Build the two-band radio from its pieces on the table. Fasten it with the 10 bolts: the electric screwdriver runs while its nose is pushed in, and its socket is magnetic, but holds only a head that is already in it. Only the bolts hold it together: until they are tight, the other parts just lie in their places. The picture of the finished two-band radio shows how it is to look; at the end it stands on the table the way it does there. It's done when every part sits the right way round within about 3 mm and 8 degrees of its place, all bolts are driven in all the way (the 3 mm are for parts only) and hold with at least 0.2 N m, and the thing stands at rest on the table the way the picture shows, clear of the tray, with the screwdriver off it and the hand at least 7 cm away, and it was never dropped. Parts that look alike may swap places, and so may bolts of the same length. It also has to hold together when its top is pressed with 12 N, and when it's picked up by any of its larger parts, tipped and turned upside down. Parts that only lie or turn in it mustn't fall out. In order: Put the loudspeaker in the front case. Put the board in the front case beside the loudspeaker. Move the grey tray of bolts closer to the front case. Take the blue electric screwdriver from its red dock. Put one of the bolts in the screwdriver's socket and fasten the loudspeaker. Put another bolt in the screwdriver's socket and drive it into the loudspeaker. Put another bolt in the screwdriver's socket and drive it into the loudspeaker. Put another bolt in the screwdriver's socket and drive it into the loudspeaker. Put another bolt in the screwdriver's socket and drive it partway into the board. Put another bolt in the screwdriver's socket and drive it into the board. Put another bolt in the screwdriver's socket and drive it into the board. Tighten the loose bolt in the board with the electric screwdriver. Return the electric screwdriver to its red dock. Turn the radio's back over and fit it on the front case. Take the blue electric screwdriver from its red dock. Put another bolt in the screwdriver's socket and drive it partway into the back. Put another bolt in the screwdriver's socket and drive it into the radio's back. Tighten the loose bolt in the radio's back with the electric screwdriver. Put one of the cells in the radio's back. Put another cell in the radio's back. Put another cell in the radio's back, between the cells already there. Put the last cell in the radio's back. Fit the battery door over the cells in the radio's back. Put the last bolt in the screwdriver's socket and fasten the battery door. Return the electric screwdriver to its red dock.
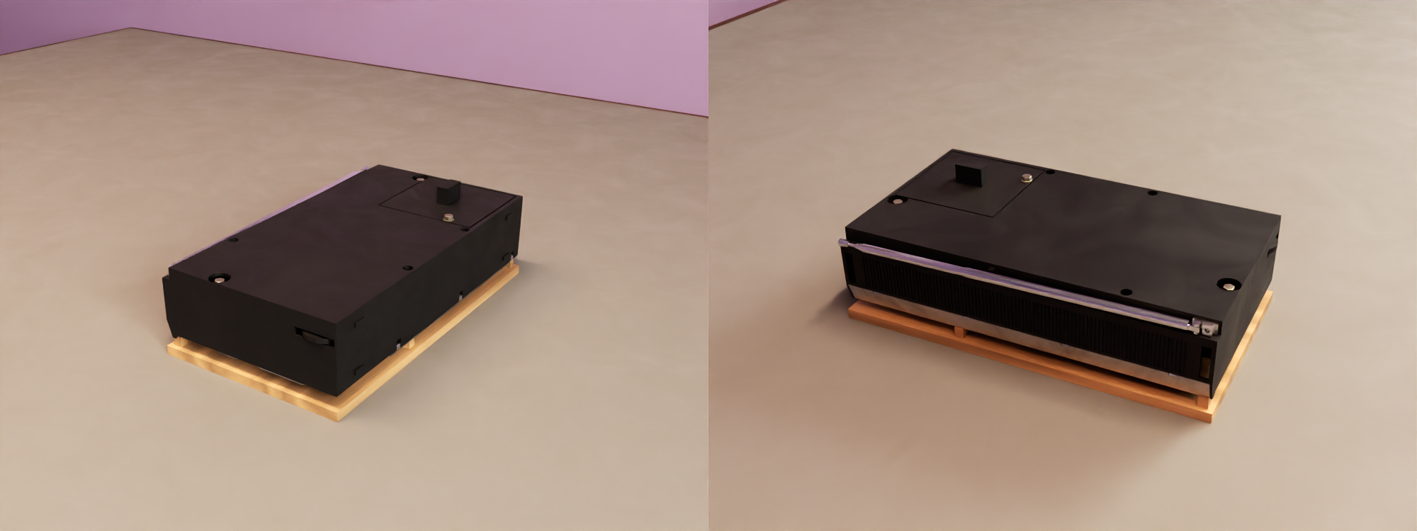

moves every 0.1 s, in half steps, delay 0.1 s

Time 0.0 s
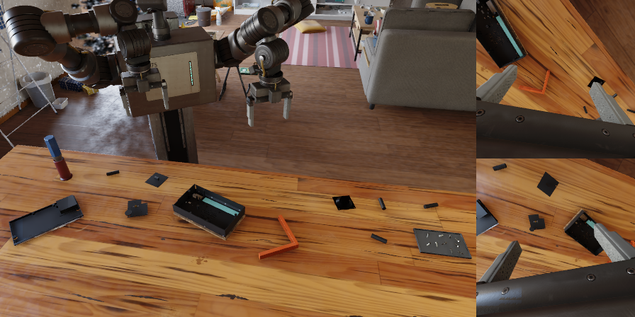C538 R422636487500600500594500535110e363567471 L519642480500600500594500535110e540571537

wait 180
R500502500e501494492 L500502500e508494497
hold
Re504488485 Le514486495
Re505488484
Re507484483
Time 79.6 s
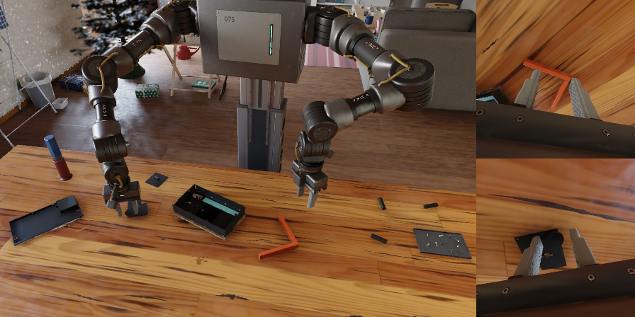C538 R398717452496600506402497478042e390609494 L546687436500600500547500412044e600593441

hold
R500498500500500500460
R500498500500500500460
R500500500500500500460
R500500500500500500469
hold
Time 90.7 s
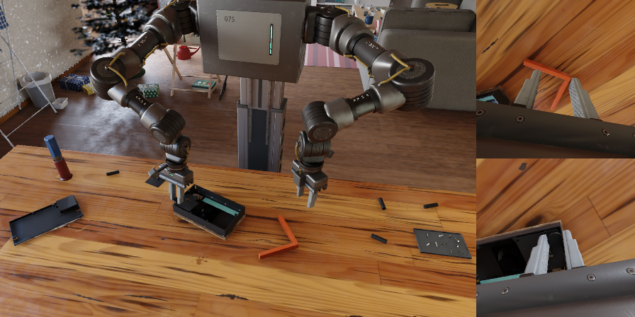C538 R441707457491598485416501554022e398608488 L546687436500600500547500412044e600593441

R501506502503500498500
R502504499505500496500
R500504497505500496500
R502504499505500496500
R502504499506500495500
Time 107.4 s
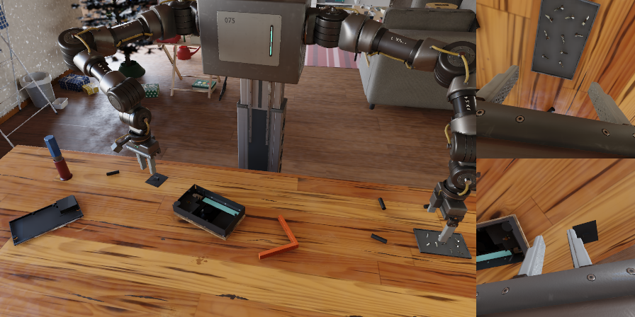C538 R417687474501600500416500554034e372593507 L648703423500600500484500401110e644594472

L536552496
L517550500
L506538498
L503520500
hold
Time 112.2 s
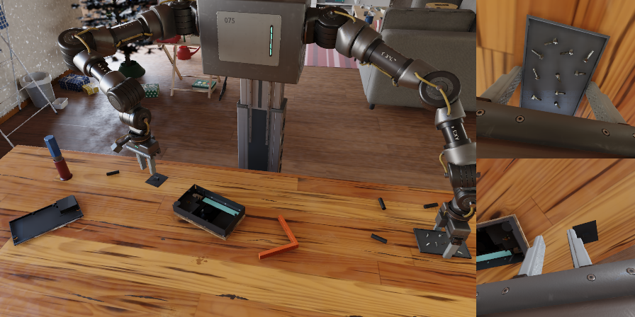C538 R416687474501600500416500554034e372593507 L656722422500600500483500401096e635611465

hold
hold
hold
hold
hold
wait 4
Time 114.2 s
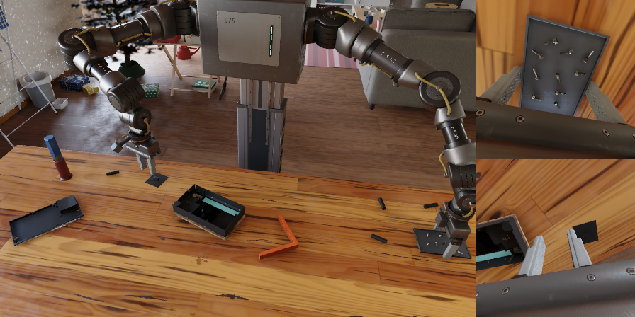C538 R417687474501600500416500554034e372593507 L656722422501600500483500401096e635611465

hold
hold
hold
hold
hold
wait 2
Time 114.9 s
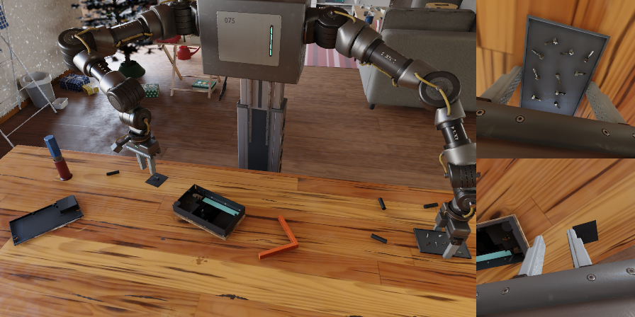C538 R417687474501600500416500554034e372593507 L656722422501600501483501401096e635611465

hold
hold
hold
hold
hold
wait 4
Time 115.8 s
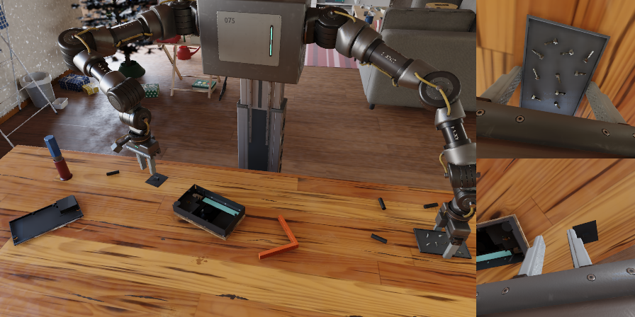C538 R417687474501600500416500554034e372593507 L656722422501600501483501401096e635611465

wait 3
L500496500
L499490498
L497476500
L494454502
L484434509
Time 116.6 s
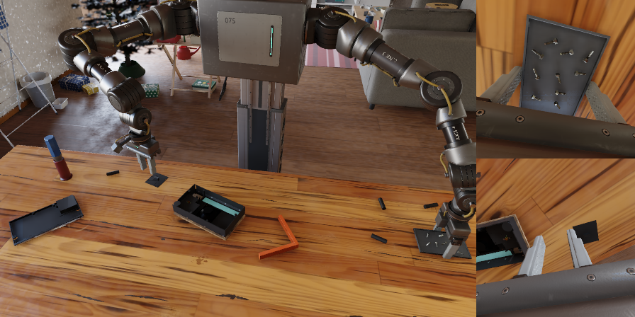C538 R417687474500600501416500554034e372593507 L656720421501600500483501401096e637607466

L461428518
L441442528500506500500
L423466534501512502500
L414484538501518502500
L409494539500524503500
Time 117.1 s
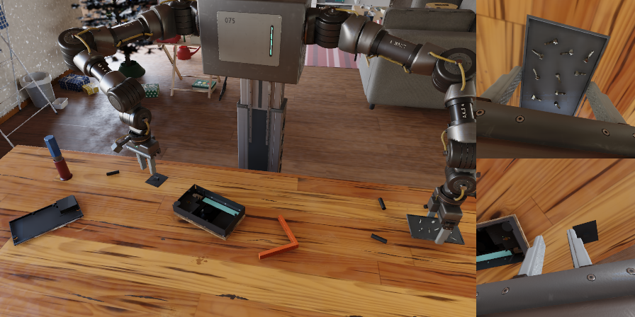C538 R417687474500600500416500554034e372593507 L646709426501600500479500402096e645598472

L409494541500530500500
L407492543501532502500e499492498
L410490543501532502500
L412492542500532503500
L413494543500534500500
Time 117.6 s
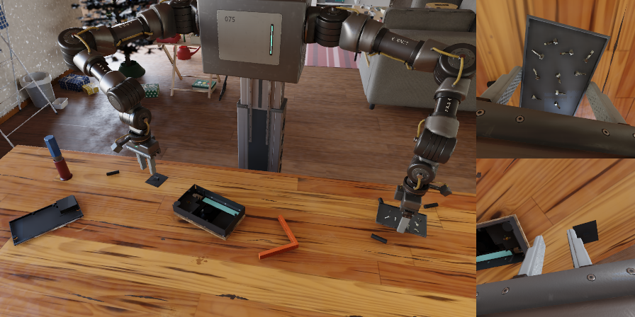C538 R417687474501600500416500554034e373592506 L621709437501600500454500411096e646596473

L412492542500534500500
L410492543500532500500e476504470
L410492543501532502500
L409490544501532502500
L410490543501532502500
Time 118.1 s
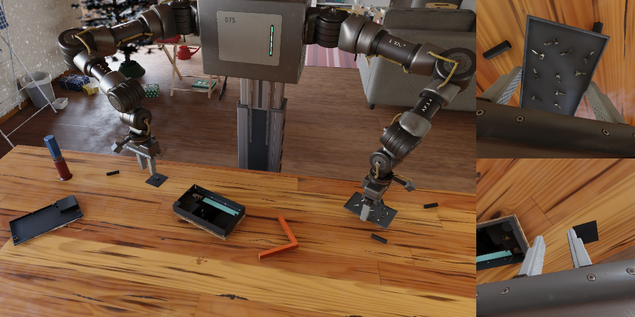C538 R417687474500600500416500554034e372593507 L599708448501600500430500428096e640598467

L411492545500534500500
L413494541500534500500
L409494541501532502500e431518446
Re502494496 L408494540503532500500
L409492541502530499500
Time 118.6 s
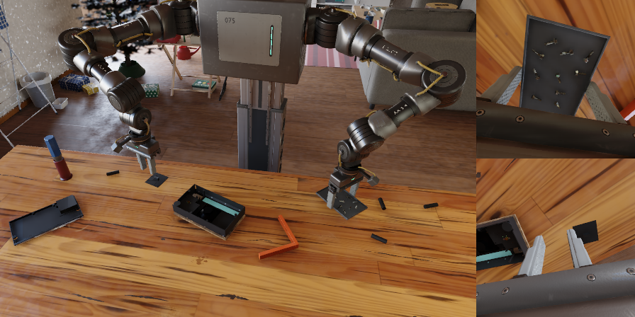C538 R417687474500600500416500554034e372593506 L577708458500600500413500451096e625603454

L409490539500526500500
L415500540500518500500
L427512533501512502500
L446526527
L466538517
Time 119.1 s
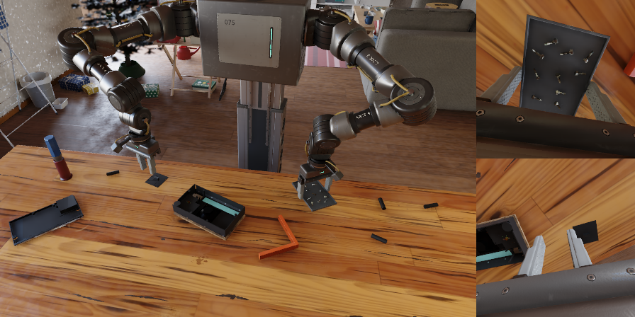C538 R416687474501600500416500554034e373592506 L557710467501600500406501466096e604610445

L483538510
L494528505e489520508
L498514501
hold
L501498502
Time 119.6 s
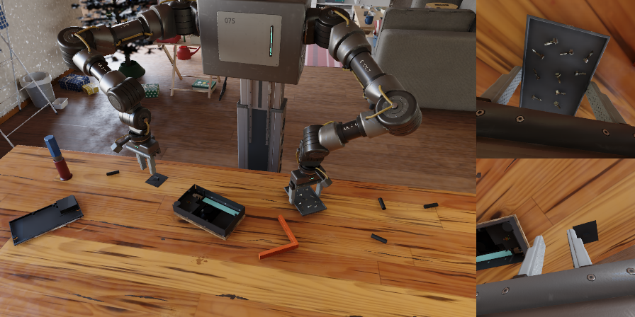C538 R417687474500600500416500554034e373591506 L554718469500600501406500467096e602616446

hold
hold
hold
L500498500499500498500
L500502500
L500508500
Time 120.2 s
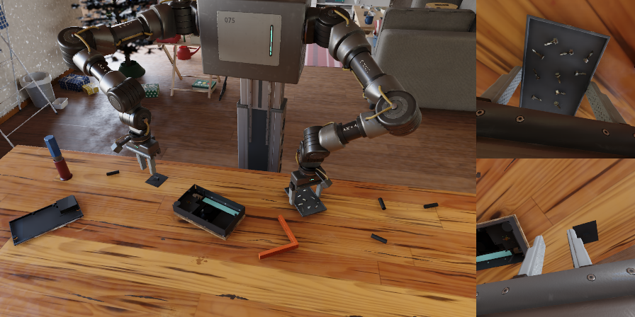C538 R417687474501600500416500554034e373591506 L554719468501600500406501466096e601616446

L500510500
L500508500
L500506500498500501500
hold
hold
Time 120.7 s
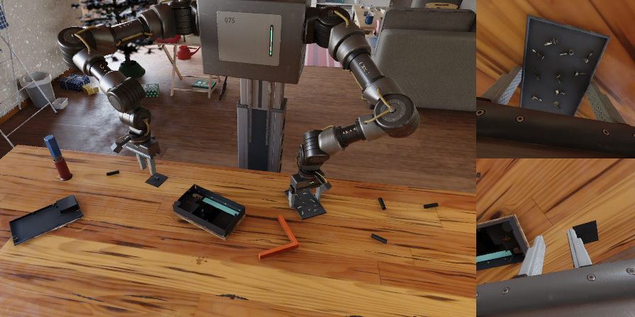C538 R417687474501600500416500554034e373591506 L554722468501600500406500467096e601618447

L500496503
hold
hold
L500502500500502500514
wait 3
L500502500500500500500
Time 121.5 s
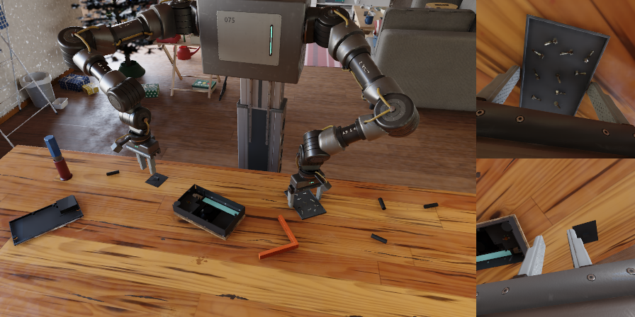C538 R416687474501600500416500554034e373591506 L554722468501600500406501467109e602619447

R500500500
hold
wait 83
L500498500
R491492504500508500500 L500488500
R476484508500520500500 L499472498
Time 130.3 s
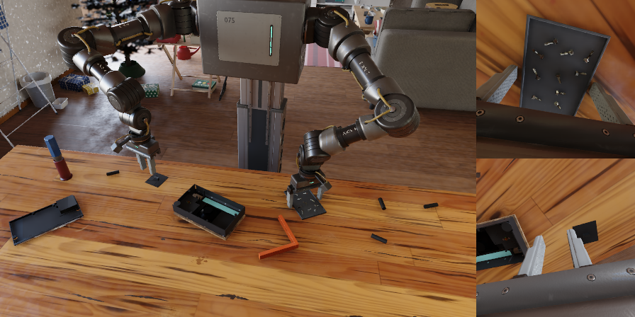C538 R416687474501600500417500555034e372591507 L554722468500600500406500467110e602618447

R453468514500542500500 L497444490
R433454519500560500500 L494416478e498434480
R417440526500572500500e455450567 L490402463
R410436529501580502504 L489398451
R405436529501584502500e461444575 L490406448
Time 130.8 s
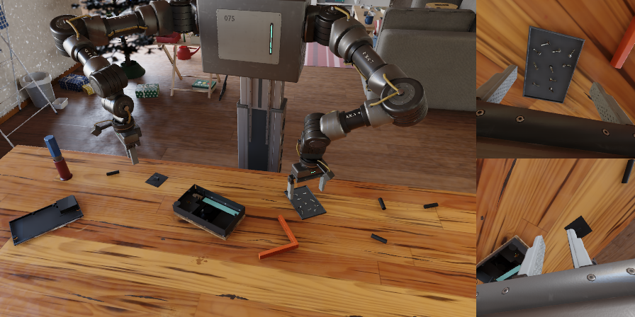C538 R402676478501600500448500586034e365585517 L553704463500600500406500467110e602607444

R406442531502584499509e464452580 L492418451
R405440532500582500500e470450581 L493434463
R401444535500584500505 L493452473
R400454536501584502500e480478574 L497478490
R404464535503584500505
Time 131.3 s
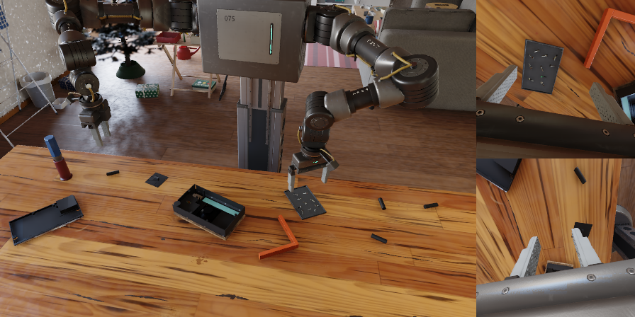C538 R375661488501600500526500597048e355573541 L551687453501600500406500467110e603590441

R409472531503584500500e488488555 L500500500
R417478528500586500505e490488547
R421486528500584500500
R420492529501584502500
R415498530501584502500
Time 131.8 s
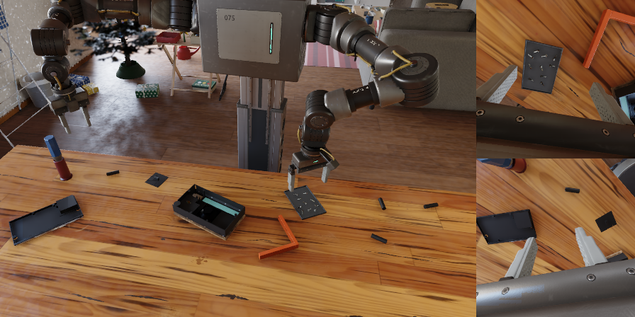C538 R356656494501600500580499559058e353571551 L551687453501600500406501467110e603590441

R413498526501584502500
R411502527500584500500
R411504527500584500500
R414510528501580502500e500504503
R416516527501572502500
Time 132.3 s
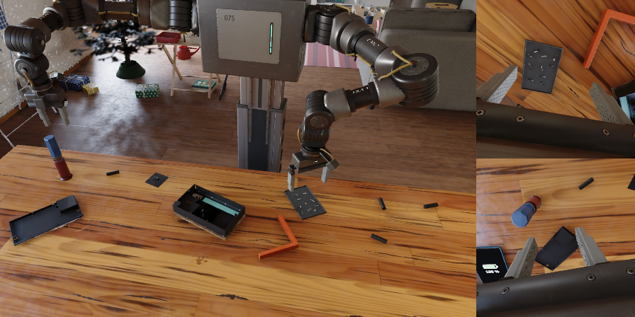C538 R334657502502600500600498490058e352574557 L551687453501600500406500467110e603590441

R431532521501546502500
R453550517501520502500
R477552509
R492542503
R500522500
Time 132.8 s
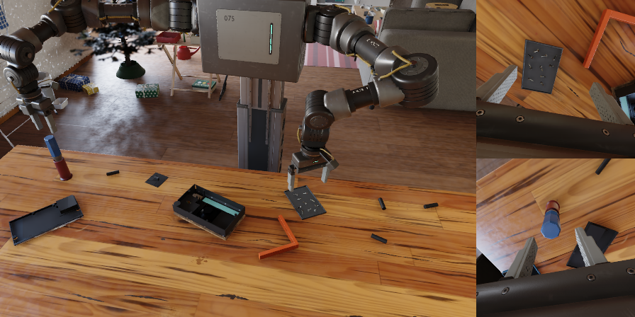C538 R322666506501600501593499463058e352578554 L550687453501600500406501467110e603590441

R503508500
hold
hold
hold
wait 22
R500502500500496500500
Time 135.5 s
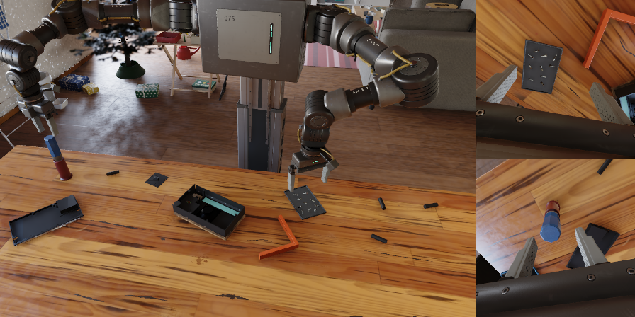C538 R322668506501600501593500463058e352579554 L551687453501600500406500467110e603590441

R498504501500490500500
R494508502498478501500
R490512503498466501500
R490528503498468501500
R491544501500480500500
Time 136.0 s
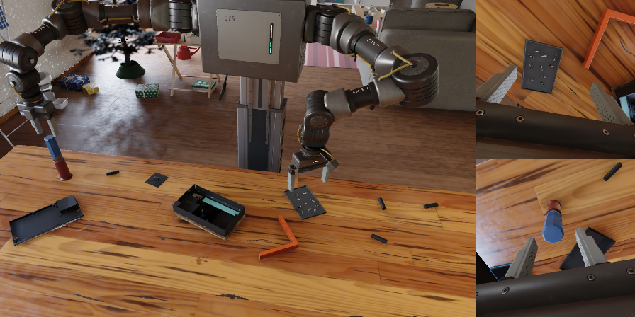C538 R320670506500600500598500480058e352580554 L551687453501600500406500467110e603590441

R494558502
R498562501500498500500
R501556502
R503548500
R502534499
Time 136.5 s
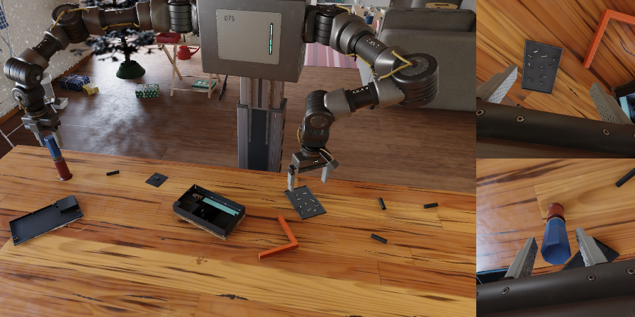C538 R320684507500600500599500486058e352586551 L551687453501600500406501467110e603590441

R500524500500500500460
R500512500500500500460
R500504500500500500460
R500500500498500501460
R500500500498500501464
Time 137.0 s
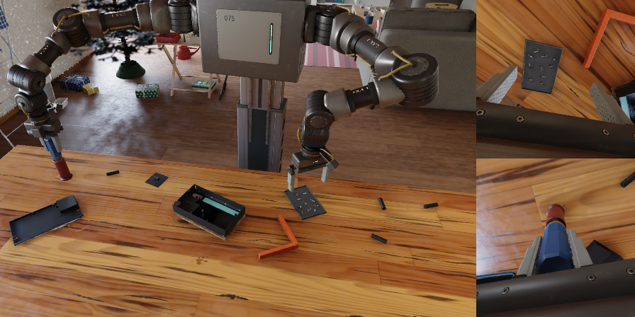C538 R320689507500600500599500486034e352588549 L551687453501600500406500467110e603590441

hold
hold
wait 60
R500494500 L500500500500504500495
R500482500 L501502504500512500500
R500460500 L503506510500528500480
